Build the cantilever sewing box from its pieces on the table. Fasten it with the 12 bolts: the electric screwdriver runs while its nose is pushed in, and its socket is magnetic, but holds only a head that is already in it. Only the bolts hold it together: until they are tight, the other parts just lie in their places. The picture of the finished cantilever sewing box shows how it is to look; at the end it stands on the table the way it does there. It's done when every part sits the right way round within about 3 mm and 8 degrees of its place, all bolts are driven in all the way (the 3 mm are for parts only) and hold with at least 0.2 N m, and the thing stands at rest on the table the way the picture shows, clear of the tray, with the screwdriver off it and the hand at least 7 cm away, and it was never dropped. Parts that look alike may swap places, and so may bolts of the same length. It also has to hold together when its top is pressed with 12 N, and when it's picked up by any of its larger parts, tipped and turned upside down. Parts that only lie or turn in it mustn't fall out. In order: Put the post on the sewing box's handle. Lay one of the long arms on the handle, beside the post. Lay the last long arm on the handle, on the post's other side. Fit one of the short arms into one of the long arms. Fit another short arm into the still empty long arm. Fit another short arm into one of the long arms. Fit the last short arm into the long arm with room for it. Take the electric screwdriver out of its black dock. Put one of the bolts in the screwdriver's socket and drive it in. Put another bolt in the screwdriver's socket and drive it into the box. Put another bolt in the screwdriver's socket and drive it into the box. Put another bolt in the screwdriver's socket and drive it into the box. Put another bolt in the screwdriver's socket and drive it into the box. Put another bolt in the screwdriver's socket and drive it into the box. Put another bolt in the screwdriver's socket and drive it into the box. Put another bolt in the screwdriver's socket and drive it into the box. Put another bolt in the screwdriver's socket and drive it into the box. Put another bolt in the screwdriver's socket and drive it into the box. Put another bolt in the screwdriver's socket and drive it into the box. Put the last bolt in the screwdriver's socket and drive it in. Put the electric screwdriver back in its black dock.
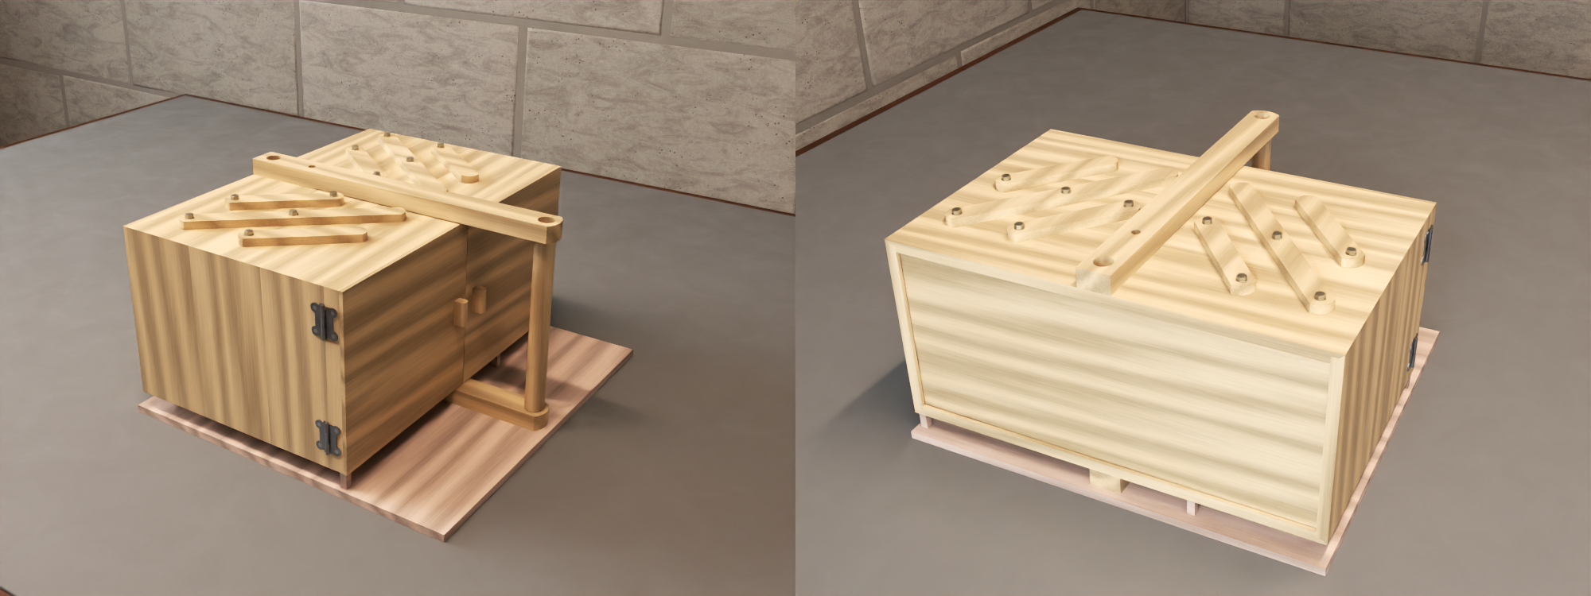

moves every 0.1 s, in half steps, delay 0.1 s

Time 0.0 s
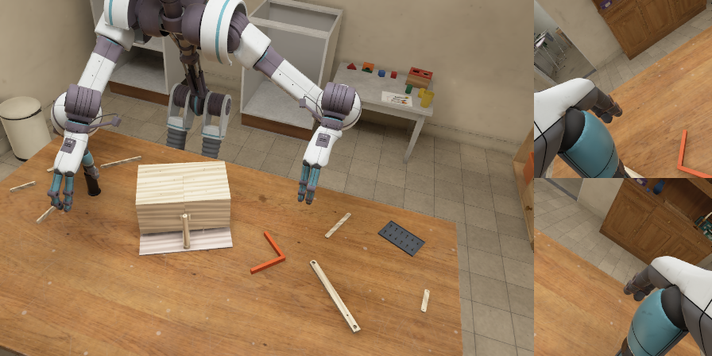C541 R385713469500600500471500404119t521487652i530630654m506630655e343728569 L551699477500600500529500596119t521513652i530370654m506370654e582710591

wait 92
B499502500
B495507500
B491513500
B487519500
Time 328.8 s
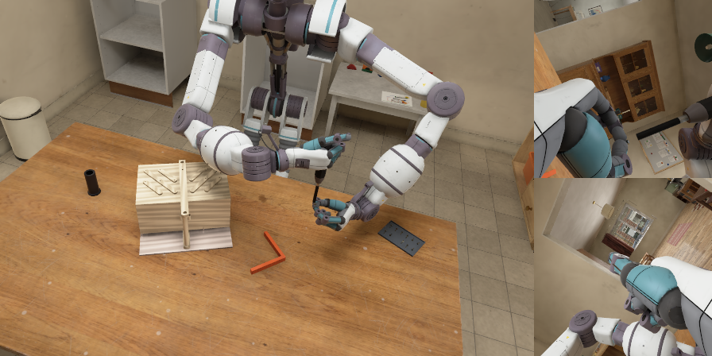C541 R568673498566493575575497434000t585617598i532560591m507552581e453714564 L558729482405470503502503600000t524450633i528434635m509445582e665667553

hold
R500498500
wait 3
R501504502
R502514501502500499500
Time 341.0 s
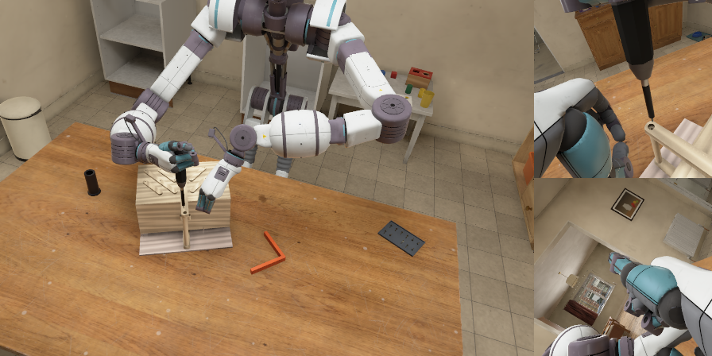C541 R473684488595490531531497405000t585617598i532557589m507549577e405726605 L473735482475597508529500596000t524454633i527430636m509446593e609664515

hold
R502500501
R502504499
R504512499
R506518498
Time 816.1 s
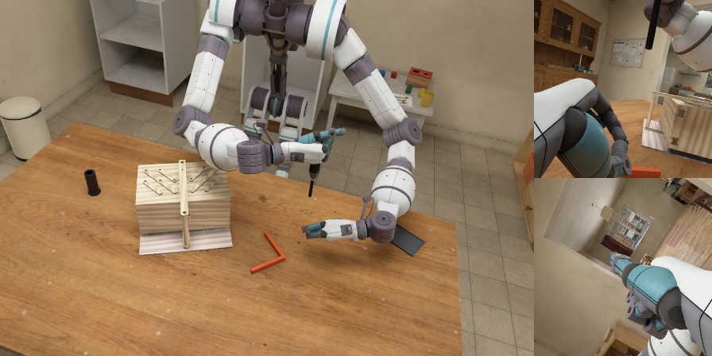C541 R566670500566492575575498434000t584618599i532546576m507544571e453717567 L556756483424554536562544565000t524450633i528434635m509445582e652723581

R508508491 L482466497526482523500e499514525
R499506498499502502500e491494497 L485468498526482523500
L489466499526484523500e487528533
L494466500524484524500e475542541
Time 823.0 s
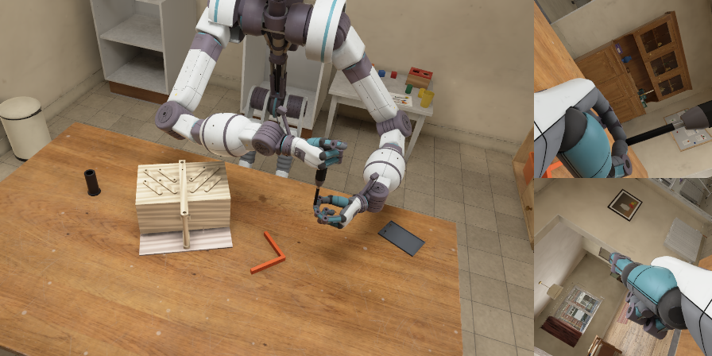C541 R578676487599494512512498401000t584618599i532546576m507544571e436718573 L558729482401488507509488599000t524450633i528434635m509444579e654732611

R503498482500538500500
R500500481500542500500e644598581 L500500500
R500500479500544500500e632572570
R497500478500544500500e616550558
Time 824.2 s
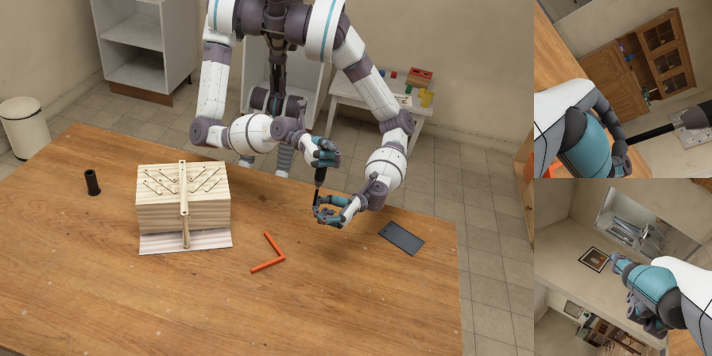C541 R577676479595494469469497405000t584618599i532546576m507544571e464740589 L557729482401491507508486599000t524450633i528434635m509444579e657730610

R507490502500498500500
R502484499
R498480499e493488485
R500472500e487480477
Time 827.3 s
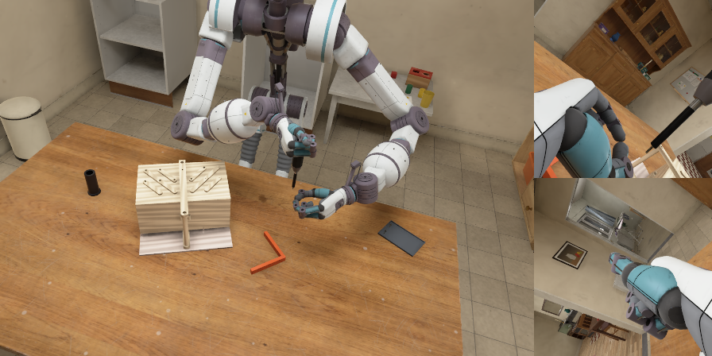C541 R557670482594499467468519407000t584618599i532546576m507544571e447734585 L542730489405520524524499597000t524454633i527430636m509446592e663719597

R401514532521484502500 L439500525481520472500
R404510540517480501500e364452533 L438496523480520470500
R405512546513476500500 L438498523480520470500
R408512549508474498500e363442552 L437500526481522472500
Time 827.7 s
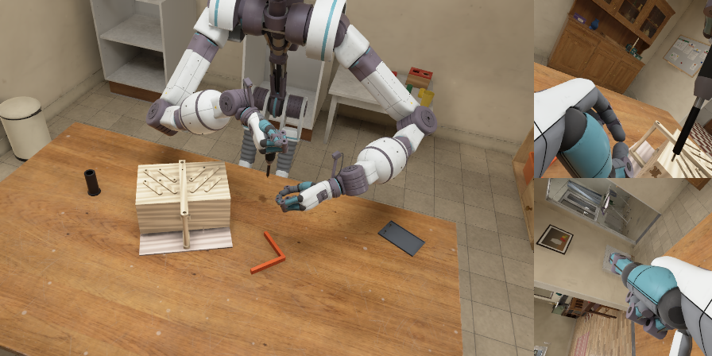C541 R537674489597502478478532408000t584618599i532546576m507544571e423728591 L530731494415542532538507592000t524454633i527430636m509446593e665711585

R411512552503472497500 L437500526481520472500
R413510556497470497500 L437498528481520472500
R414506560493470496500 L437496528479520473500
R416504559490472495500 L435498528479520473500
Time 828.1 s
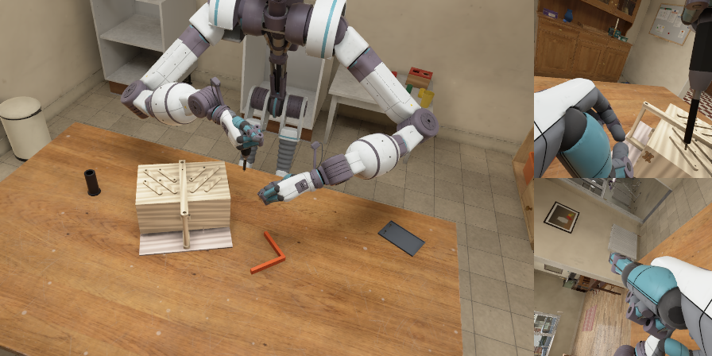C541 R520676501600499496497533406000t584618599i532546576m507544571e397717604 L517732500431562536553510584000t524454633i527430636m509446593e661707573

R418504559486474494500 L434498529481520472500
R420506560481474493500 L434498529481520472500
R423510561477476494500 L434500529481520472500
R423512563475478495500 L433500527479520473500
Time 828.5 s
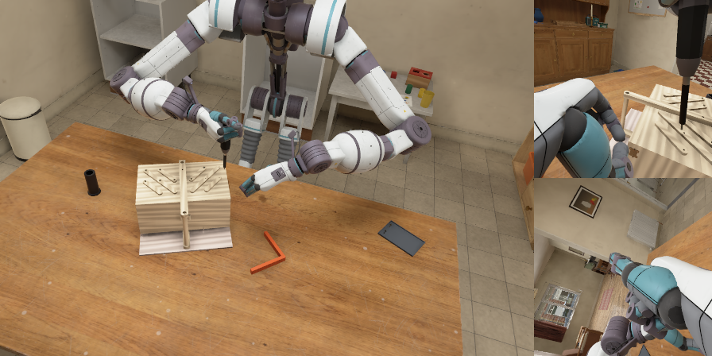C541 R503677515599495514514522404000t584618599i532546576m507544571e383712620 L504733506449579535566509574000t524454633i527430636m509446593e651709562

R427514562475478495500 L433500527479520473500
R437518559475482495500 L434502529481520472500
R450520549479486494500 L438502529481520472500
R466524533484488496500 L446502527482518476500
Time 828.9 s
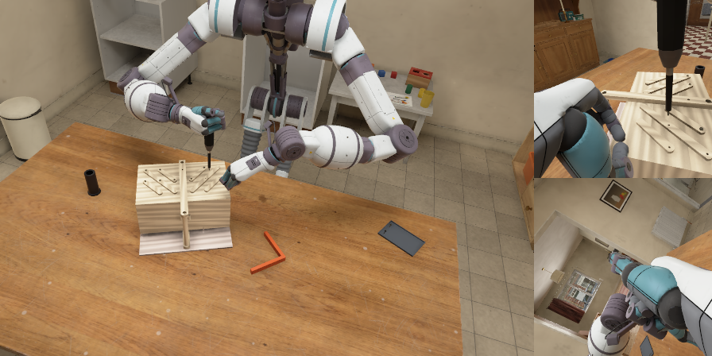C541 R489680528596495526526505404000t584618599i532546576m507544571e385721636 L491734511470591529577505563000t524454633i527430636m509446593e636711550

R481524520491492499500 L456500522486514481500
R492520507 L469502516490510486500
R498512501498498501500 L480500508493506492500
R500506500 L489500505
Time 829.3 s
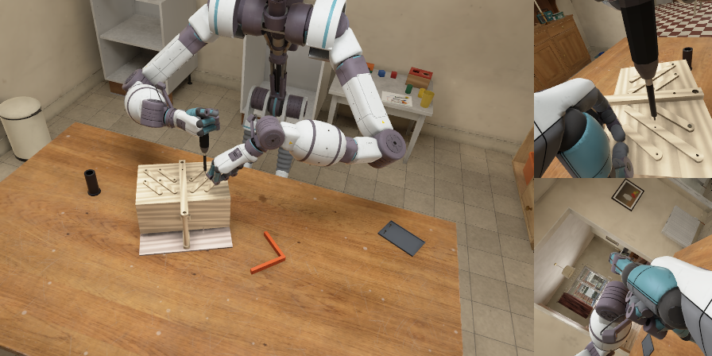C541 R485684532595495530530500405000t584618599i532546576m507544571e388726642 L484735515485596522583501555000t524454633i527430636m509446593e624712542

L496500501499502498500
R500500500
hold
hold
hold
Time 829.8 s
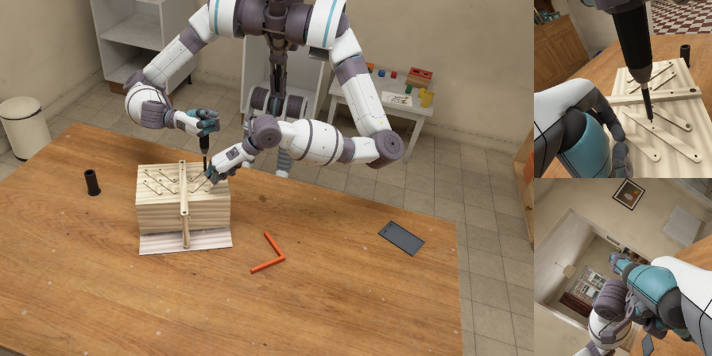C541 R485685532595495531531499405000t584618599i532546576m507544571e388726642 L483735515486597522584500554000t524454633i527430636m509446593e621711541

hold
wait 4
R500500500
R500504500
R501508502
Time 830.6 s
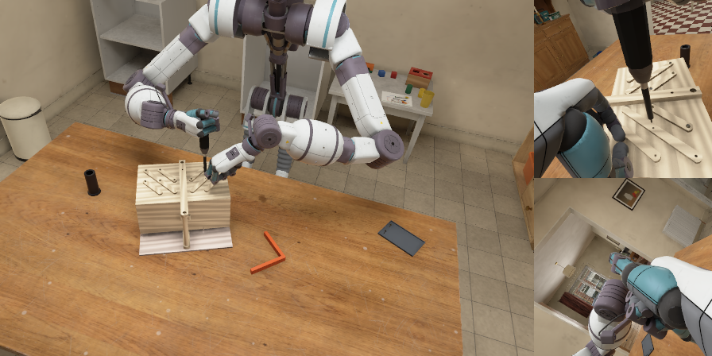C541 R485685532595495531531499405000t584618599i532546576m507544571e388726642 L483735515486597522584500554000t524454633i527430636m509446593e621711541

R501512502
R501514502
R501514502
R500512500
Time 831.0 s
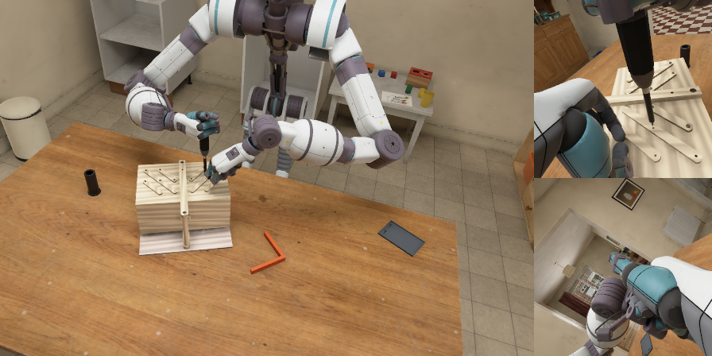C541 R485688532595495531531499405000t584618599i532546576m507544571e389727643 L483735515486597522584500554000t524454633i527430636m509446593e621711541

R500510500
R500506500
R500504500
hold
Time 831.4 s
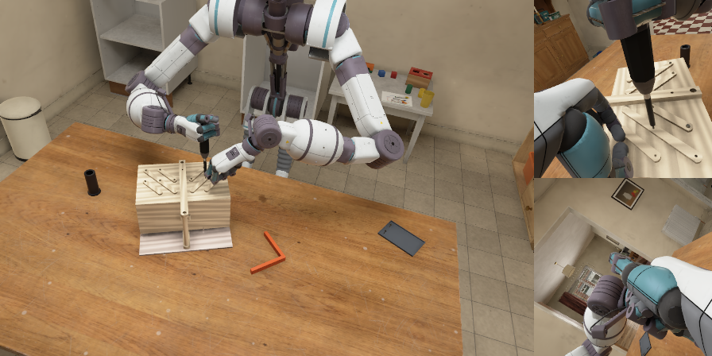C541 R485690532595495531531499405000t584618599i532546576m507544571e390728644 L483735515486597522584500554000t524454633i527430636m509446593e621711541

hold
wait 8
R500502500
R500506500
R501508502
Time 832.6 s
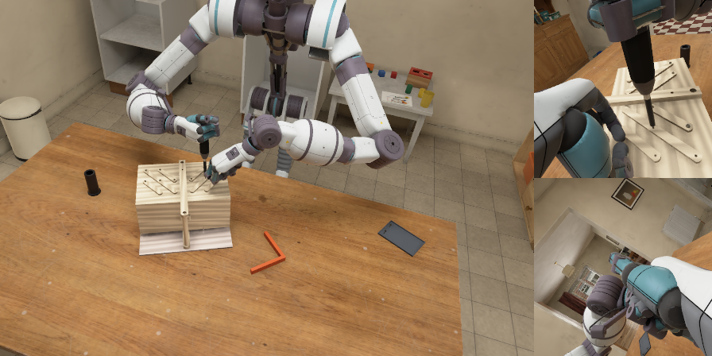C541 R485690532595495531531499405000t584618599i532546576m507544571e390728644 L483735515486597522584500554000t524454633i527430636m509446593e621711541

R501506502
R500504500
R500506500
hold
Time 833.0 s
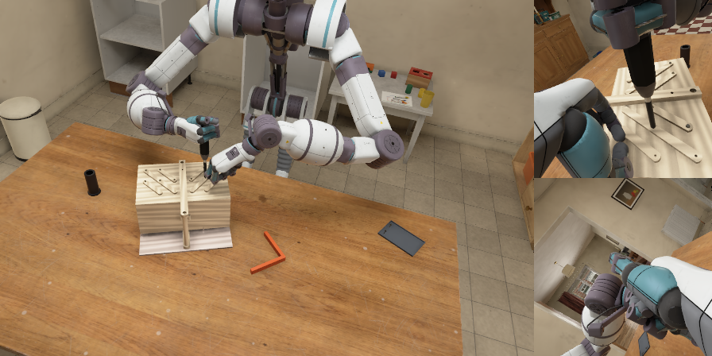C541 R485692532595495531531499405000t584618599i532546576m507544571e391729644 L483735515486597522584500554000t524454633i527430636m509446593e621711541

L500500500
R499504498
hold
Re528526502
R499504498
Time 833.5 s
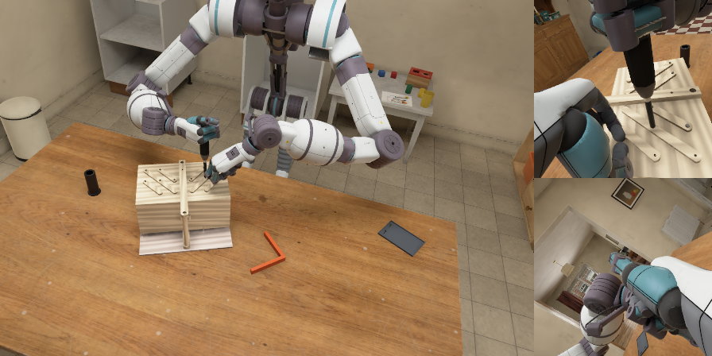C541 R485692532595496531531499405000t584618599i532546576m507544571e390729644 L483735515486597522584500554000t524454633i527430636m509446593e621711541

R500506500
R500506500 L506500498t500501501i500498500
L516504497500504500500
L535510498498510501500i500499500
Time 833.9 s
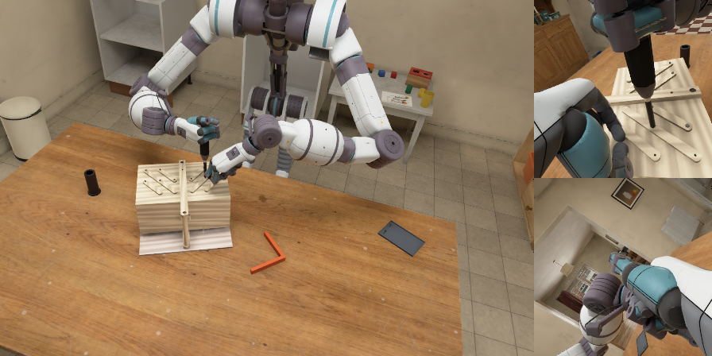C541 R485692532595497531531499405000t584618599i532546576m507544571e394731644 L483735515486597522584500554000t524454633i527429636m509446593e622711541

L553514496498516501500t500501500e555478515
R501506498 L574520494499520502500
L588524494499524502500
L598526493498526501500
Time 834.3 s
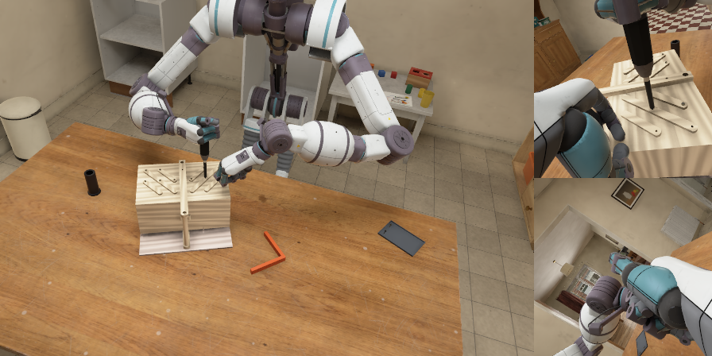C541 R485693532595497531531499405000t584618599i532546575m507544571e394732644 L493737515488597521589501546000t524455633i527428635m509446593e632707544

L601522490498526501500
L601526490498526501500
R498506499 L600530490498528501500
L600530492498528501500
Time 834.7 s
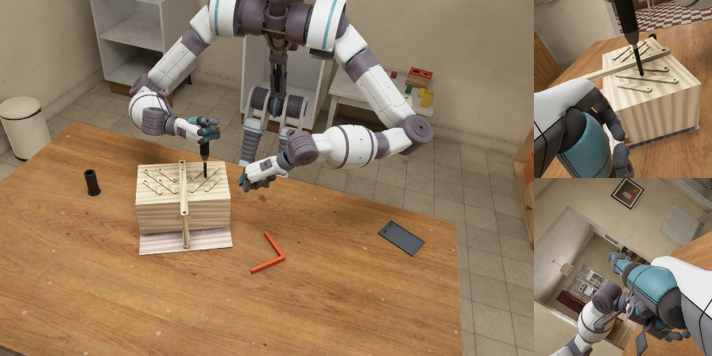C541 R486693532595497531531499405000t584618599i532546575m507544571e394732644 L514743513491597521596503528000t524456633i527428635m509446593e648700552

L603528494500528500500
R500506500 L603528496500528500500
L601526494498528501500
L601528494498528501500
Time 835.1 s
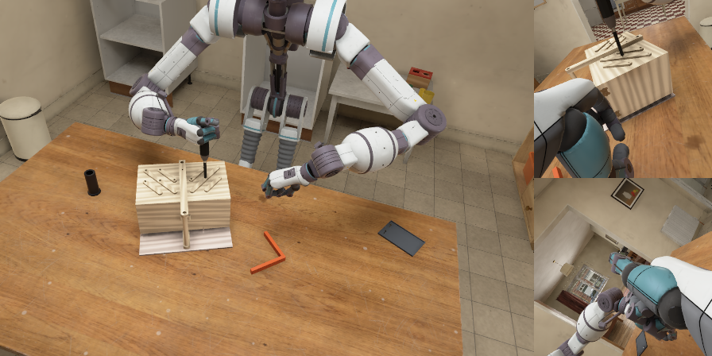C541 R485693532595497531531499405000t584618599i532546575m507544571e394732645 L535748512494598521600504509000t524456633i527428635m509446593e660694560

L603528494498528499500e534468523
R499506498 L603530494498528499500
L601530494499528498500
L601528494500528500500
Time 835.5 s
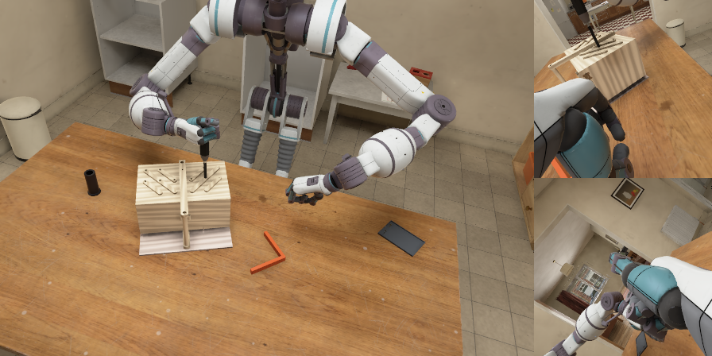C541 R485693532595497531531499405000t584618599i532546575m507544571e394732645 L556754511497598519599505489000t524456633i527428635m509446593e668687566

L601528494498528501500
R499506498 L601528494498528499500
L599528495498528499500
L601526494498528499500e512480507
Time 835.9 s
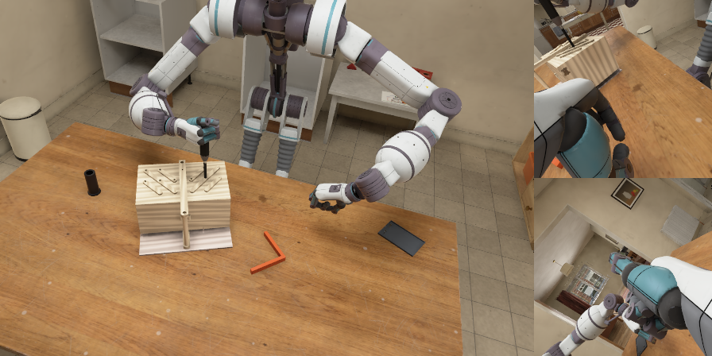C541 R486693532595497531531499405000t584618599i532546575m507544571e394732644 L577760510499599517595506470000t524456633i527428635m509446593e672683570

L603526494499528498500
R500506500 L605526493498528499500
L603528496498528499500
L603530494498528499500
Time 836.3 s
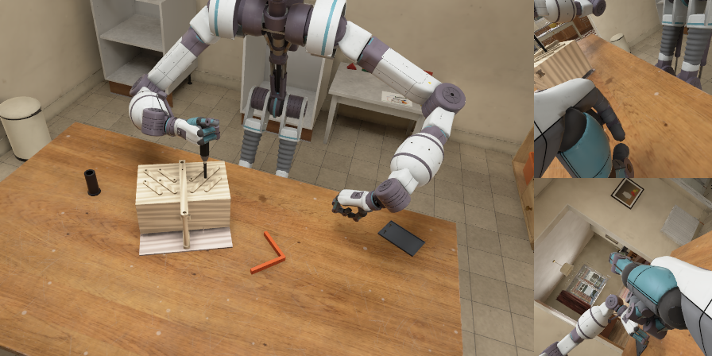C541 R486693532595497531531499405000t584618599i532546575m507544571e394732644 L598765509502599515587506452000t524456633i527428635m509446593e675679572

R498506499 L602530492498528499500
L600532492498526499500
R499506498 L594530494497526497500
L582528496499522496500e499498496
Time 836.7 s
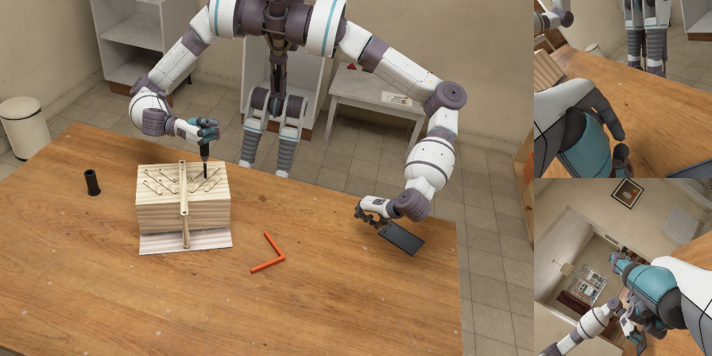C541 R485694532595497531531499405000t584618599i532546575m507544571e394732645 L619771507503599512577505436000t524456633i527428635m509446593e676678574

R500506500 L565524495499518498500
L542520495499512498500
L520516498
R499506498 L508512500499504496500
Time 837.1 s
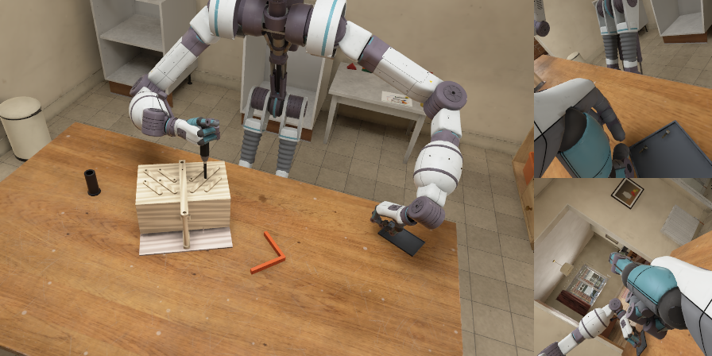C541 R486694532595497531531499405000t584618599i532546575m507544571e394732645 L634776507504599510568505427000t524456633i527428635m509446593e676678573

hold
R498506499
hold
hold
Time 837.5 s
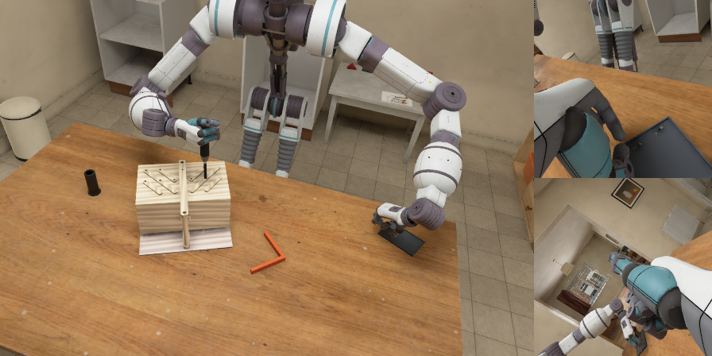C541 R486694532595497531531499405000t584618599i532546575m507544571e394732644 L635777507506599509566503425000t524456633i527428635m509446593e676679573

R499508498
hold
hold
hold
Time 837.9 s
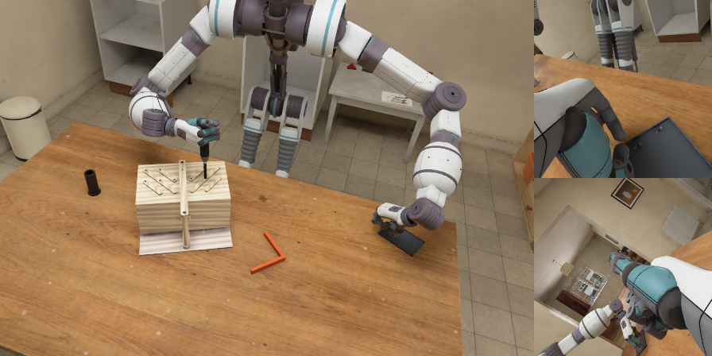C541 R486694532595497531531499405000t584618599i532546575m507544571e394732644 L635777507506599509566503425000t524456633i527428635m509446593e676679573

hold
hold
hold
L501504504
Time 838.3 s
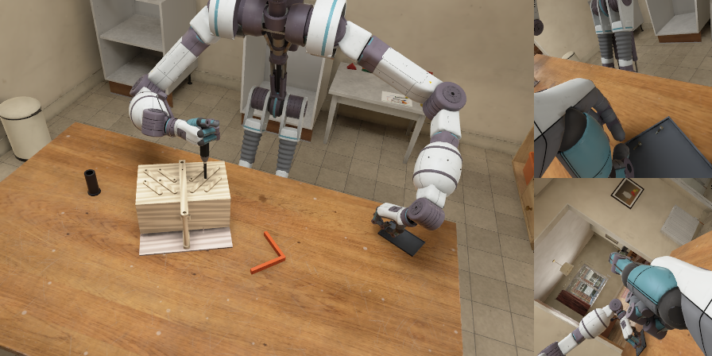C541 R486694532595497531531499405000t584618599i532546575m507544571e394732644 L635777507506599509566503425000t524456633i527428635m509446593e676679573

L505510509
L507516515
L507520517
L506520513
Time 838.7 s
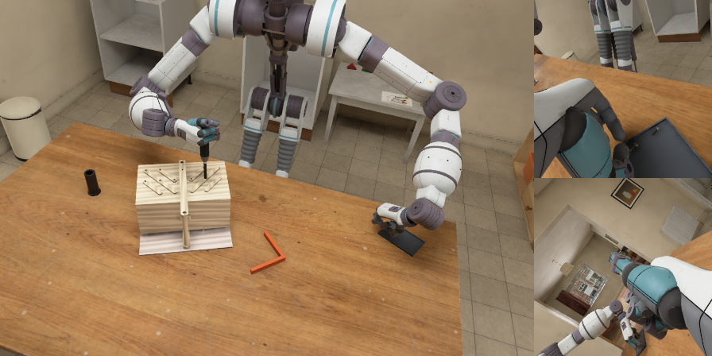C541 R486694532595497531531499405000t584618599i532546575m507544571e394732644 L635779508506599509566503425000t524456633i527428635m509446593e676679574

L505520509
L501516504
L500512500
L499508498
